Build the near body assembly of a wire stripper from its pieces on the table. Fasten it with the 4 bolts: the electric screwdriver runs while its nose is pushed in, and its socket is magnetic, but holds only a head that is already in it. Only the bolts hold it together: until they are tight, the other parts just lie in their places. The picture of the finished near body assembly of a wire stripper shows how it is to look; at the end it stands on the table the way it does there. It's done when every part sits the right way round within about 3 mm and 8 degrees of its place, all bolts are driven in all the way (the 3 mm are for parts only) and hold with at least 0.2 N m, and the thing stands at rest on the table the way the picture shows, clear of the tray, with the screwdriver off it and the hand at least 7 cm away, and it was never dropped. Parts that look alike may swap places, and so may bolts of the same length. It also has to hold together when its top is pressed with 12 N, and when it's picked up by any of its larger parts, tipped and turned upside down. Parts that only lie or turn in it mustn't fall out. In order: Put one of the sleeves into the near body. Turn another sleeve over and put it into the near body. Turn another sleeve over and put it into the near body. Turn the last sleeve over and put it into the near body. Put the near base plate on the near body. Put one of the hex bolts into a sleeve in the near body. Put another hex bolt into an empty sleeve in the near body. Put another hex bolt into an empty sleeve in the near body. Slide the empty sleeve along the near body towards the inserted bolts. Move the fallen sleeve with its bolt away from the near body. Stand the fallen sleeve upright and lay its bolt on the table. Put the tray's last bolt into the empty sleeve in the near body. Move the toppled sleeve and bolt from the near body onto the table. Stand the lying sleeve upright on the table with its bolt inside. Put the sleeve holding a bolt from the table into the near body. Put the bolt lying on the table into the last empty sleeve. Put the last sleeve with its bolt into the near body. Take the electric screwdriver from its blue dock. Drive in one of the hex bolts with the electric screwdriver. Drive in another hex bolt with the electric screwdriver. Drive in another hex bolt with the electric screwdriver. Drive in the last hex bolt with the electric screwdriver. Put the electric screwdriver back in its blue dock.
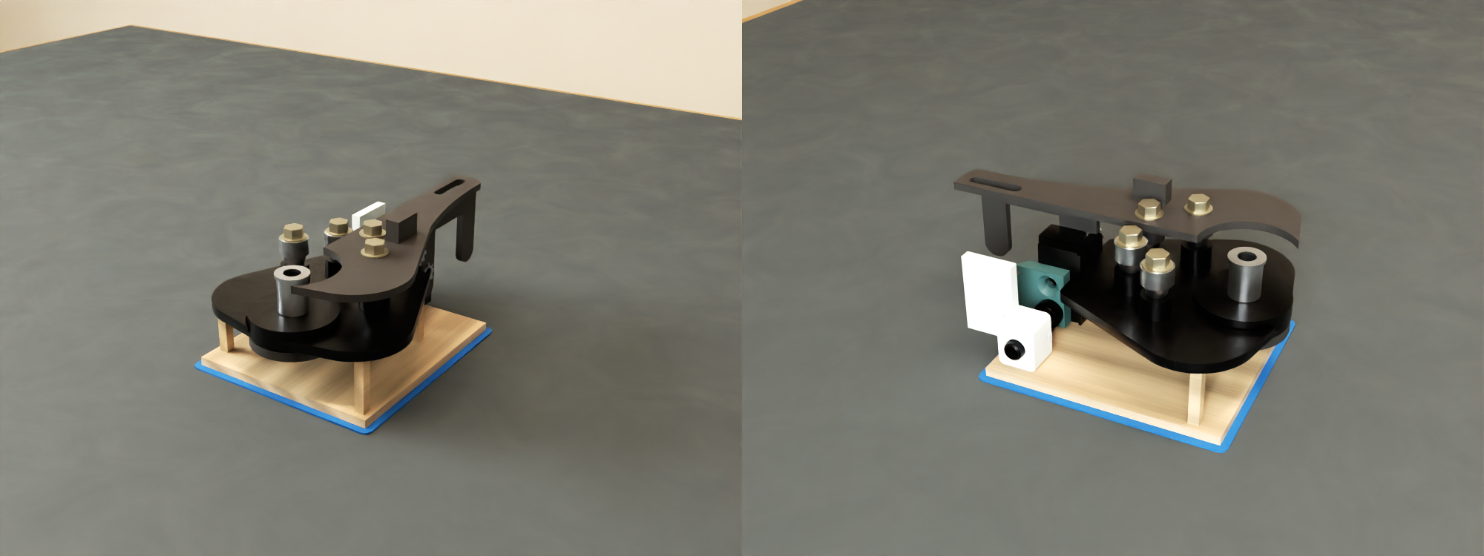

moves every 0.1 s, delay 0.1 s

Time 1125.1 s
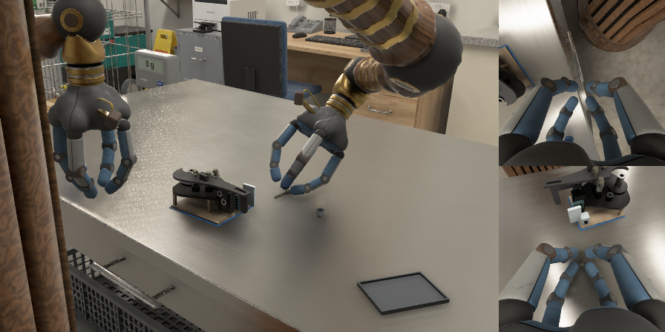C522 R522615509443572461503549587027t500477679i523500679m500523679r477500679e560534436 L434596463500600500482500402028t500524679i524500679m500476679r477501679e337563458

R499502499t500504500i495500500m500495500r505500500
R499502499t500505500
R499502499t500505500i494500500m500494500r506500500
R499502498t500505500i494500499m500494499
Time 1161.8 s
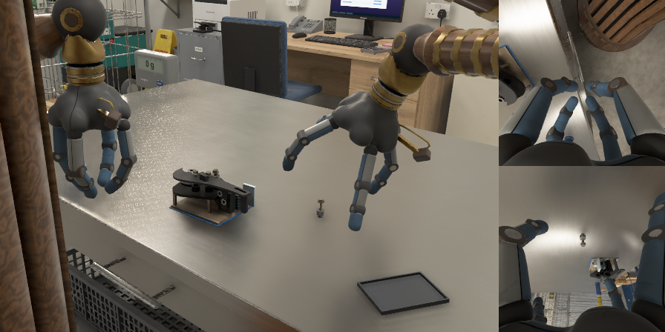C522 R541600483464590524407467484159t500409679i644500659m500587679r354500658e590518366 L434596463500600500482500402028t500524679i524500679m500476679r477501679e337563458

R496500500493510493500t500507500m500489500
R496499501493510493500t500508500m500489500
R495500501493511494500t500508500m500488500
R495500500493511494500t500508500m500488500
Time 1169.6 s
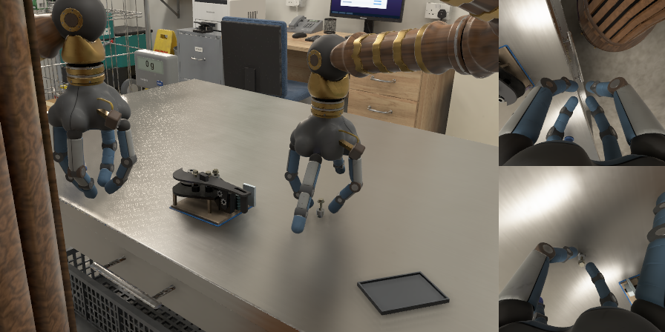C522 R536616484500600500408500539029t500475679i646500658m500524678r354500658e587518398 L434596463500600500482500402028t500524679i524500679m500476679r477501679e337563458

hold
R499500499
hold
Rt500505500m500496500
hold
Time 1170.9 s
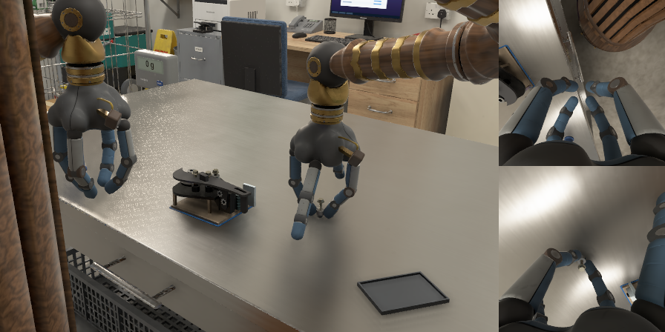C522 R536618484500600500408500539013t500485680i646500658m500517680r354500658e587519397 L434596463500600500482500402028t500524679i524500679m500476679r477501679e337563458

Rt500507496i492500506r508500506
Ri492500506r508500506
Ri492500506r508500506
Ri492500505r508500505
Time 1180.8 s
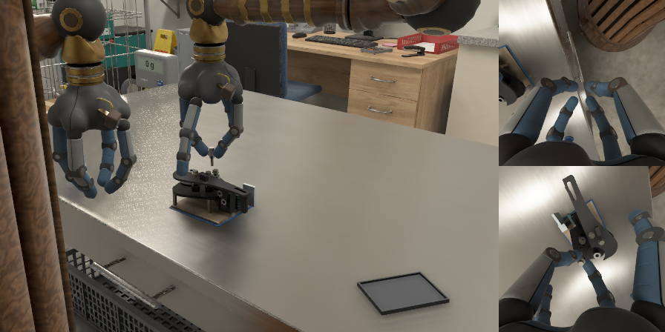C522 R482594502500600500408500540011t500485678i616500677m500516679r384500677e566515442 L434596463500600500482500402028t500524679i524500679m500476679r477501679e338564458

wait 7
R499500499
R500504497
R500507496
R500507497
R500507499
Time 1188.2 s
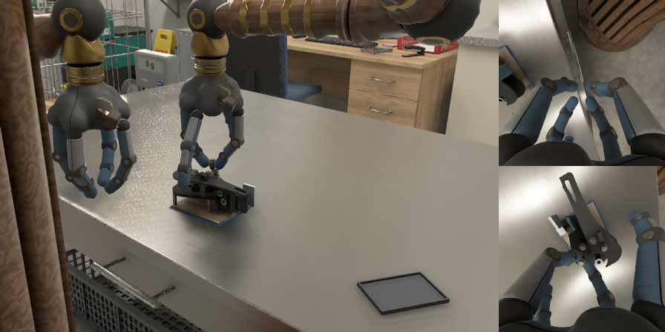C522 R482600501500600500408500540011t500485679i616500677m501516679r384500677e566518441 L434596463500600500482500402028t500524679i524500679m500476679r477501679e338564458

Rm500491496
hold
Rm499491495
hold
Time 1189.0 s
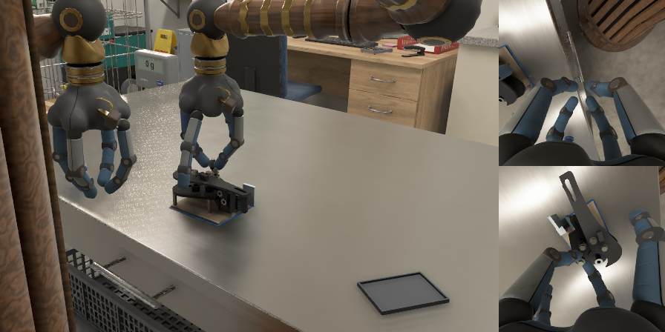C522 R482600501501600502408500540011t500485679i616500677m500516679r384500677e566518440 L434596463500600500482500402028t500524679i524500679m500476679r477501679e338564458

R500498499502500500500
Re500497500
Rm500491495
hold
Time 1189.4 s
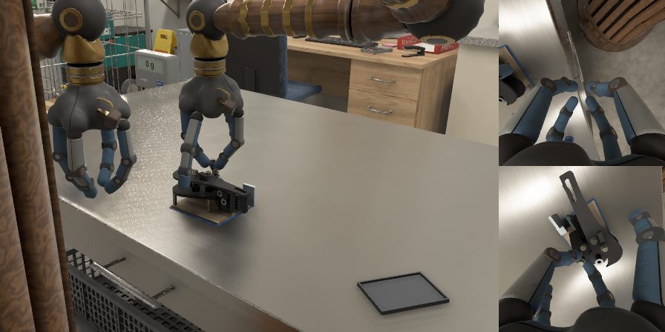C522 R482600501501600504408499540011t500485679i616500677m501516679r384500677e567517440 L434596463500600500482500402028t500524679i524500679m500476679r477501679e337563458

hold
R499499499
hold
R499499498
hold
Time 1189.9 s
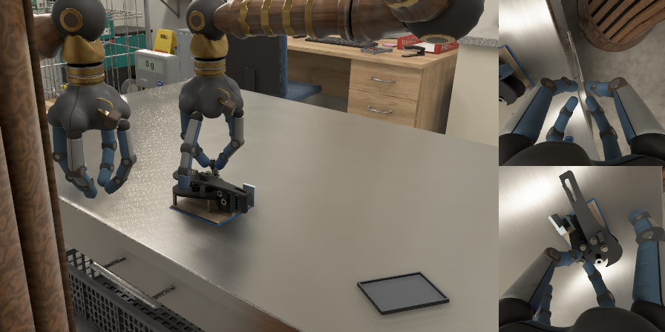C522 R482600501501600504408499540011t500485679i616500677m500516679r384500677e567517440 L434596463500600500482500402028t500524679i524500679m500476679r477501679e337563458

hold
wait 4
R500499500
hold
hold
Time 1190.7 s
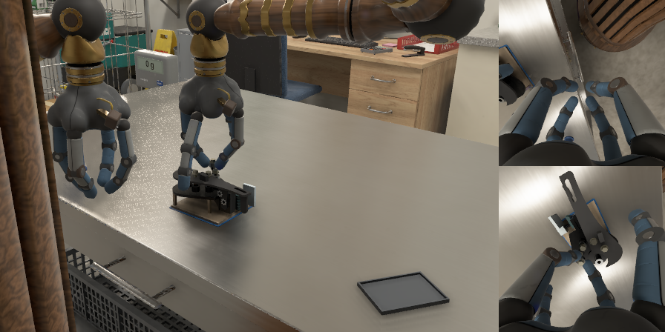C522 R482600501501600504408499540011t500485679i616500677m500516679r384500677e567517440 L434596463500600500482500402028t500524679i524500679m500476679r477501679e337563458

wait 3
R499500499
hold
R499500499
R499501499
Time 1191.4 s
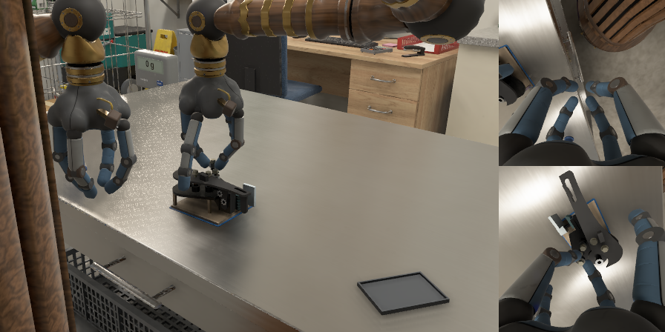C522 R482600501501600504408499540011t500485679i616500677m500516679r384500677e567517440 L434596463500600500482500402028t500524679i524500679m500476679r477501679e337563458

R499502498
R499502498
R499501499
hold
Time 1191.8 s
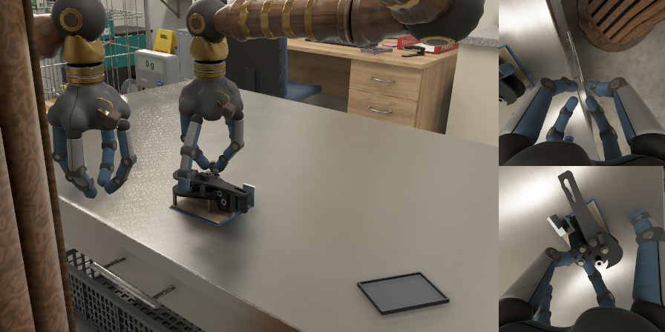C522 R482601501501600504408499540011t500485679i616500677m500516679r384500677e567518440 L434596463500600500482500402028t500524679i524500679m500476679r477501679e337563458

hold
hold
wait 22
Rm499491495
hold
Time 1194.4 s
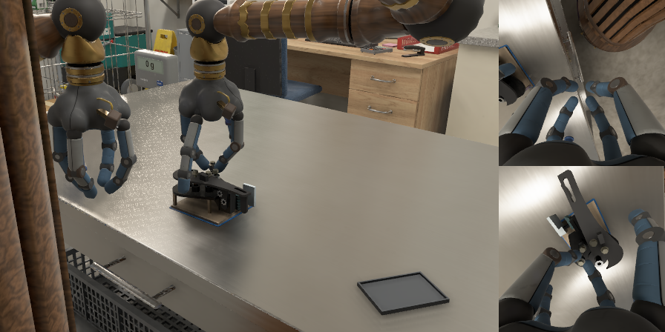C522 R482601501501600504408499540011t500485679i616500677m500516679r384500677e567518440 L434596463500600500482500402028t500524679i524500679m500476679r477501679e337563458

hold
Rm501491495
hold
hold
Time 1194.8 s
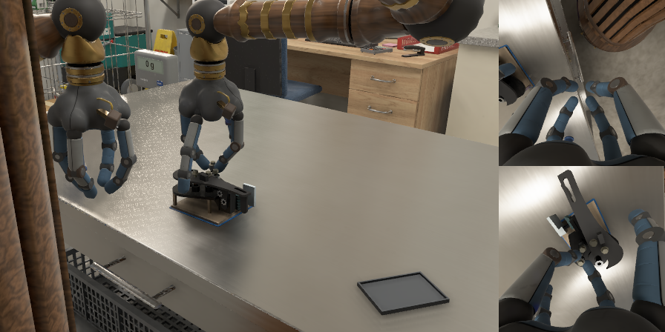C522 R482601501501600504408499540011t500485679i616500677m500515679r384500677e567518440 L434596463500600500482500402028t500524679i524500679m500476679r477501679e337563458

hold
hold
hold
hold
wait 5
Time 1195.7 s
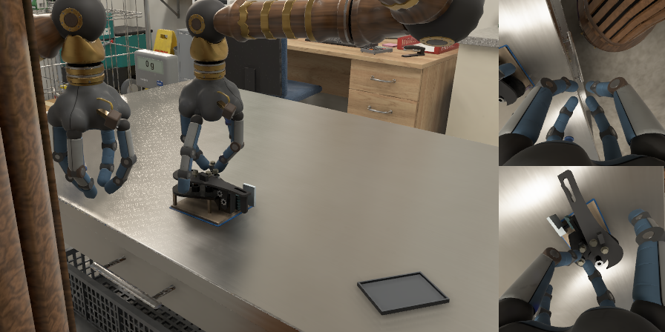C522 R482601501501600504408499540011t500485679i616500677m500515679r384500677e567518440 L434596463500600500482500402028t500524679i524500679m500476679r477501679e337563458

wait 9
Rm499492496
hold
hold
Rm501491495
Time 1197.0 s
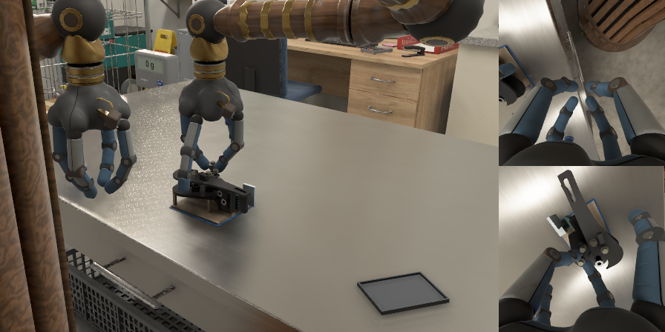C522 R482601501501600504408499540011t500485679i616500677m499516679r384500677e567518440 L434596463500600500482500402028t500524679i524500679m500476679r477501679e337563458

hold
hold
hold
hold
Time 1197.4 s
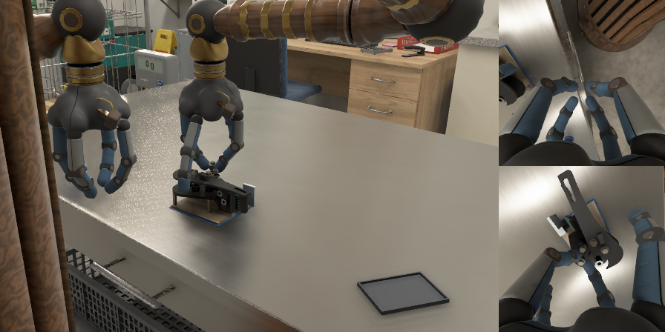C522 R482601501501600504408499540011t500485679i616500677m500515679r384500677e567518440 L434596463500600500482500402028t500524679i524500679m500476679r477501679e337563458

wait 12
Rm500492496
hold
hold
hold
R499500499
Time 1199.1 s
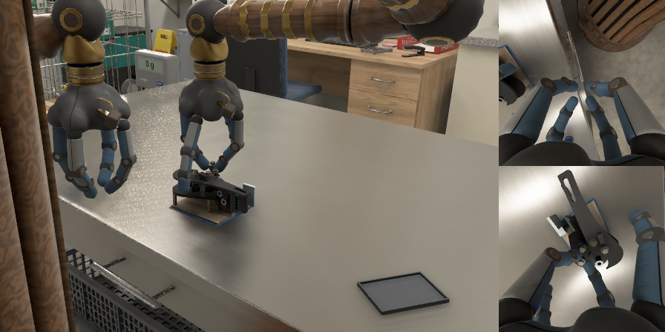C522 R482601501501600504408499540011t500485679i616500677m500516679r384500677e567518440 L434596463500600500482500402028t500524679i524500679m500476679r477501679e337563458

R499502499
R499503499
R499502499
R499502499
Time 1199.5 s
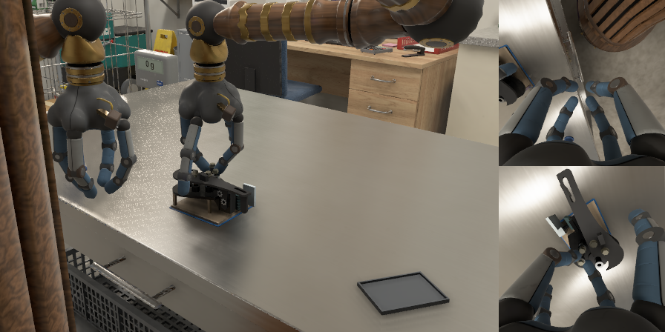C522 R482603501501600504408499540011t500485679i616500677m500516679r384500677e566519440 L434596463500600500482500402028t500524679i524500679m500476679r477501679e337563458

R500502499
R500501499
R499501499
R499502499
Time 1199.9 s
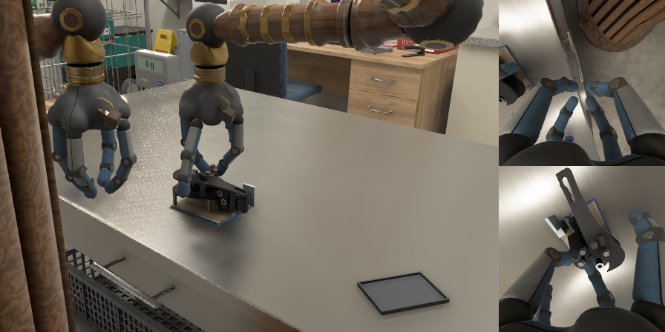C522 R482604501501600504408499540011t500485679i616500677m500516679r384500677e566519439 L434596463500600500482500402028t500524679i524500679m500476679r477501679e337563458

hold
hold
hold
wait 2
R500499500
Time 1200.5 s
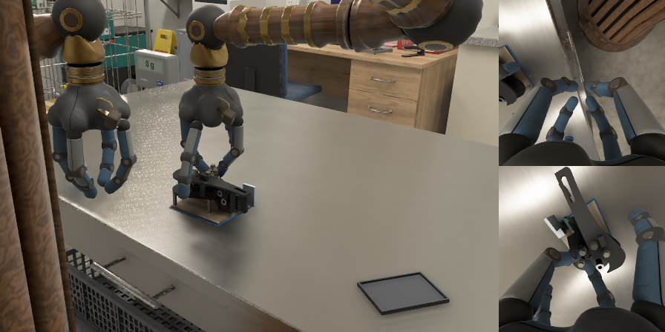C522 R482604501501600504408499540011t500485679i616500677m500516679r384500677e566519439 L434596463500600500482500402028t500524679i524500679m500476679r477501679e337563458

R500500501
hold
hold
Rm499491495
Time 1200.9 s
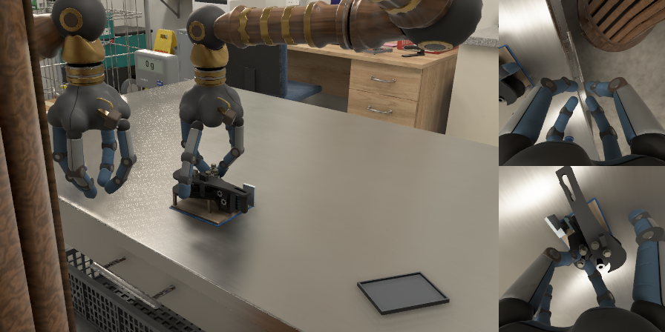C522 R482604501501600504408499540011t500485679i616500677m500516679r384500677e566519439 L434596463500600500482500402028t500524679i524500679m500476679r477501679e337563458

hold
hold
Rt500504498m500494497
Rt500501499m501499499
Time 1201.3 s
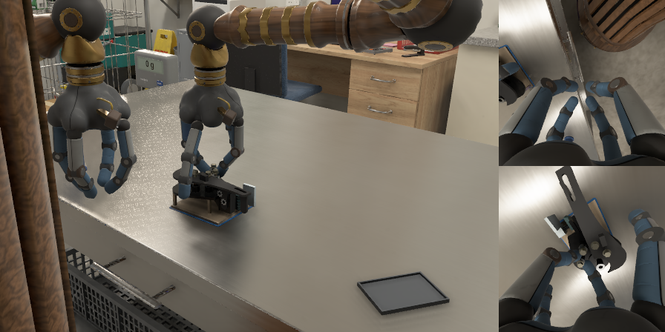C522 R482604501501600504408499540011t500485679i616500677m499515679r384500677e566519439 L434596463500600500482500402028t500524679i524500679m500476679r477501679e337563458

Rt500499500m501501500
Rt500499500m500501500
Rt500498500m500502500
Rt500497500m500502500
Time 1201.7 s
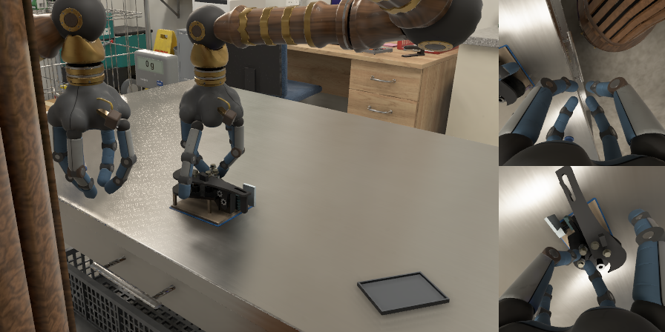C522 R482604501501600504408499540014t500483679i616500677m500517679r384500677e566519439 L434596463500600500482500402028t500524679i524500679m500476679r477501679e337563458

Rt500496500m500503500
Ri510500495r490500495
Ri517500491r483500491
Ri517500490r483500490
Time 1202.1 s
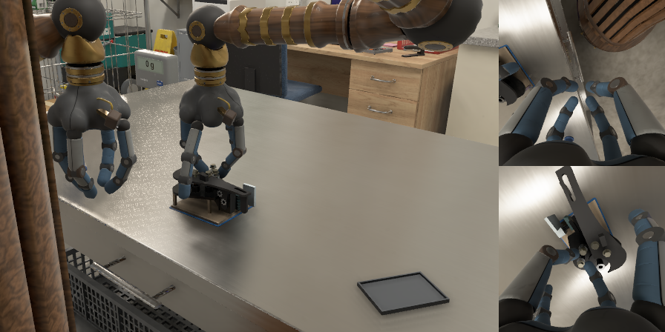C522 R482604501501600504408499540021t500479679i620500675m500520679r380500675e566519439 L434596463500600500482500402028t500524679i524500679m500476679r477501679e337563458

Ri516500489r484500490
Ri513500490r487500491
Ri511500492r490500492
Ri508500494r493500494
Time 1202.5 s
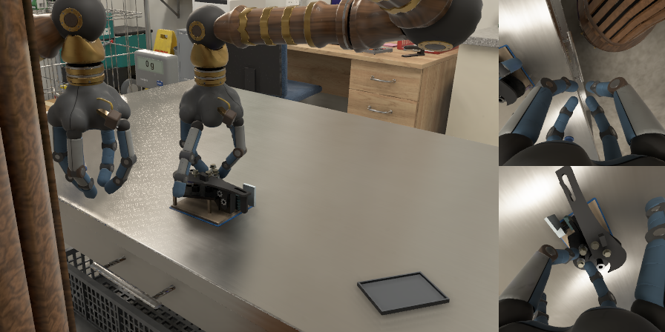C522 R482604501501600504408499540022t500479679i640500662m500520679r360500662e566519439 L434596463500600500482500402028t500524679i524500679m500476679r477501679e337563458

R499498499
R499496499
R499493499
R500490499
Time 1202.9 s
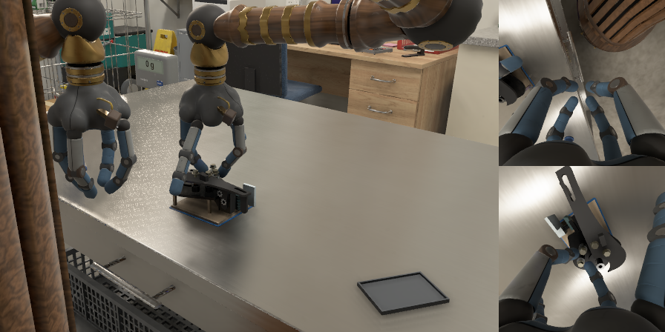C522 R482603501501600504408499540022t500479679i646500658m500520679r355500658e566519439 L434596463500600500482500402028t500524679i524500679m500476679r477501679e337563458

R500488499
R499487499
R499486499t500497500m500504500
R499482500t500496500
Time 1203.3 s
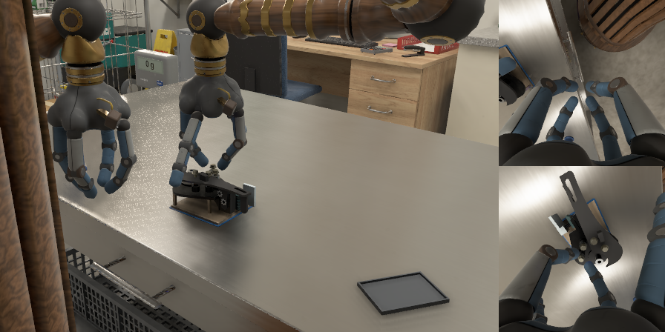C522 R482598501501600504408499540022t500479679i646500658m500520679r355500658e567517440 L434596463500600500482500402028t500524679i524500679m500476679r477501679e337563458

R500480500
R499487500m500502500e500491505
hold
hold
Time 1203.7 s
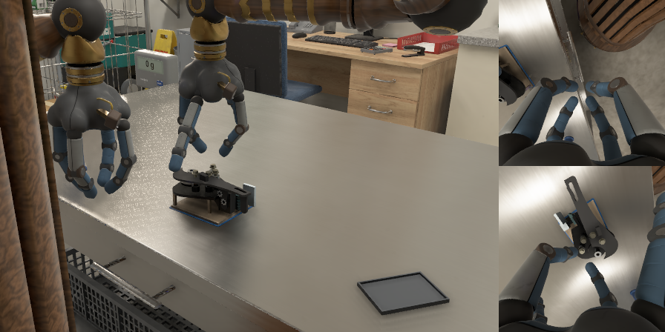C522 R482592501501600504408499540029t500475679i646500658m500524679r355500658e568513441 L434596463500600500482500402028t500524679i524500679m500476679r477501679e337563458

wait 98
Rt500497501i499500501m500503501r501500501
Rt500478506i491500507m500522506r508500507
Rt500457508i479500515m500552508r521500515
Rt500437503i470500518m500572501r530500518
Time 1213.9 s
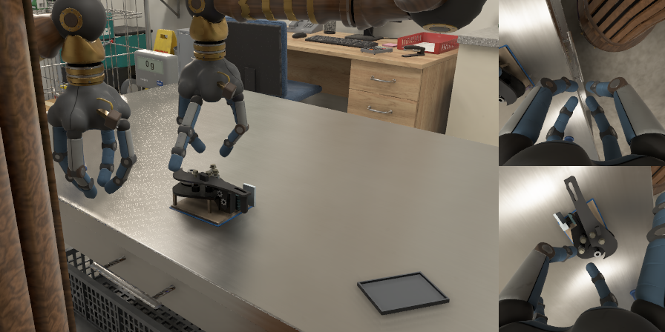C522 R482592502501600504408499540053t500463683i641500662m500536683r358500661e568513441 L434596463500600500482500402028t500524679i524500679m500476679r477501679e337563458

Rt500443497i472500515m500561496r528500515
Rt500459492i482500508m500540491
Rt500477493r508500503
Rt500488496
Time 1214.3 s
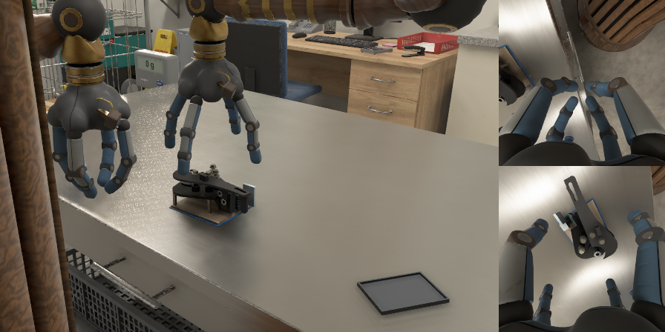C522 R482592502501600504408499540189t500397681i611500678m500605681r388500679e568513441 L434596463500600500482500402028t500524679i524500679m500476679r477501679e337563458

hold
R500498499
R500489498t500502500
R501480497
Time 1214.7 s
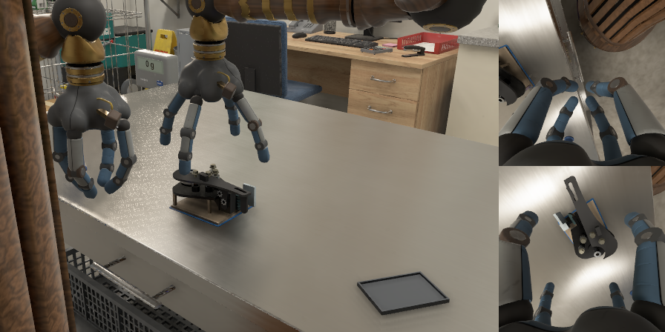C522 R482592501501600504408499540195t500388679i610500679m500609679r390500679e568513441 L434596463500600500482500402028t500524679i524500679m500476679r477501679e337563458

R503479496501498499500
R505482494502496499500
R506488493505492499500
R507493492508487498500
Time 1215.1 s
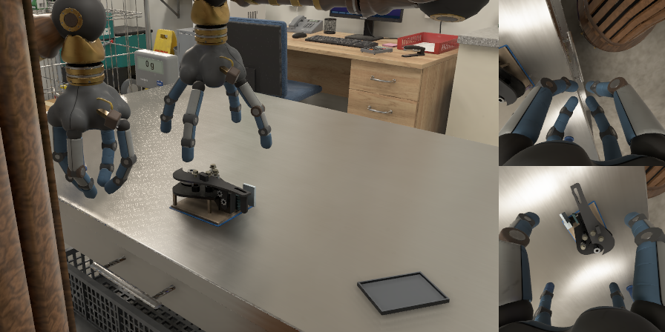C522 R484584500501600507406499535195t500391679i610500679m500609679r390500679e572508438 L434596463500600500482500402028t500524679i524500679m500476679r477501679e337563458

R508496490510485498500
R509498489510485498500
R509499489510485498500e516492478
R509499490510485498500
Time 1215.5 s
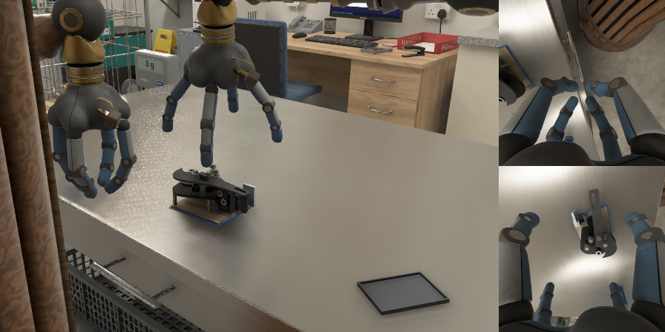C522 R488582496501598521401498513195t500391679i610500679m500609679r390500679e579505429 L434596463500600500482500402028t500524679i524500679m500476679r477501679e337563458

R508501491509486498500
R506504492508488498500
R504512494505492499500
R502519496
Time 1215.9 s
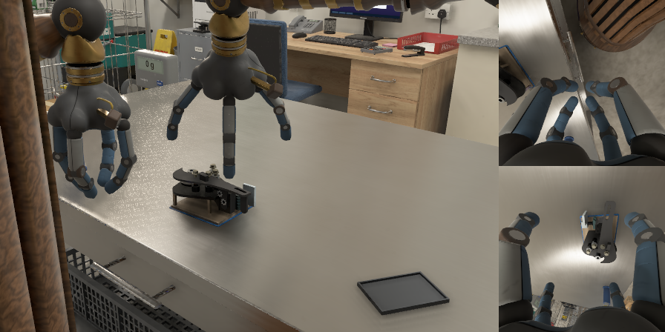C522 R492584494498594534400500493195t500391679i610500679m500609679r390500679e584505420 L434596463500600500482500402028t500524679i524500679m500476679r477501679e337564458

R501520498
R500517499
R499512499
R498509499
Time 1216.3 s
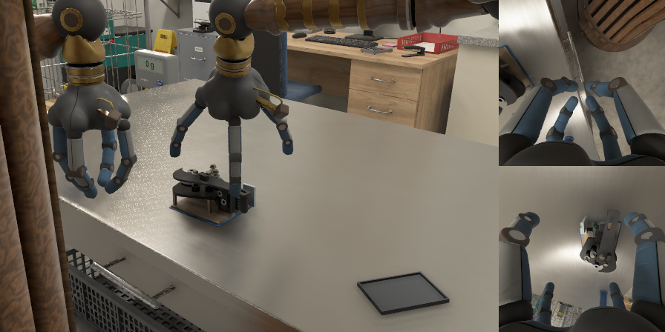C522 R493592493497594534400500491195t500391679i610500679m500609679r390500679e583509418 L434596463500600500482500402028t500524679i524500679m500476679r477501679e337564458

R498505499
hold
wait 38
R500499500
R501499501
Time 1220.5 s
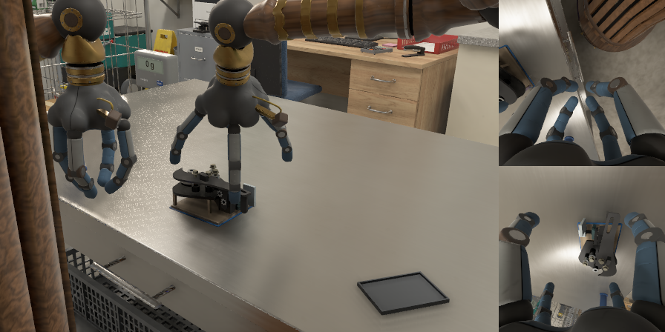C522 R492594493497594534400500492195t500391679i610500679m500609679r390500679e583510418 L434596463500600500482500402028t500524679i524500679m500476679r477501679e338564458

R502499501
R502499501
R502499502
R501499502
